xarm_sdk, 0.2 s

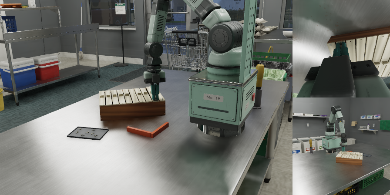R 318 6 91, -6 5 -100, 75 66 -1, 6. Camera -332 1118 513, 51 -80 -31, -85 -53 -3
arm.set_servo_cartesian([318.4, 5.8, 91.4, -179.6, -4.5, 131.2])
arm.set_gripper_position(56)

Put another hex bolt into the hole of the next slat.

arm.set_servo_cartesian([319.9, 4.5, 91.5, -179.7, -4.1, 131.2])
arm.set_gripper_position(1)
